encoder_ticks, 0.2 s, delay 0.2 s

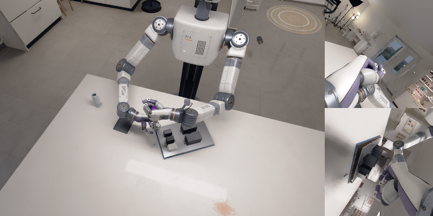R joints 41 33 -44 74 126 -61 -166, 622 -77 869, 67 71 -23, -73 69 -1, 5, tips 18 33 107, 18 62 108, 6 43 74, -10 41 64, -21 39 58. L joints 50 5 -34 76 105 -50 24, 585 -139 1098, -49 -87 0, -87 48 -13, 0, tips 36 -65 102, 20 -37 69, 5 -35 70, -9 -30 67, -21 -28 67. Torso joints 653. Base. Camera 1045 81 1784, -54 -16 -83, -30 95 2
2510,2428,1549,2894,3483,1357,158,5,18,33,107,18,62,108,6,43,74,-10,41,64,-21,39,58,2617,2102,1662,2909,3241,1482,2322,0,36,-65,102,20,-37,69,5,-35,70,-9,-30,67,-21,-28,67,653,0,0,2048

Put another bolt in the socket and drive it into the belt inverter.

2472,2484,1532,2995,3480,1453,243,2,18,33,106,18,60,108,6,43,75,-10,40,67,-21,39,59,2577,2192,1668,3043,3245,1486,2388,0,34,-68,100,22,-44,56,5,-43,57,-10,-42,50,-23,-41,47,653,0,0,2048
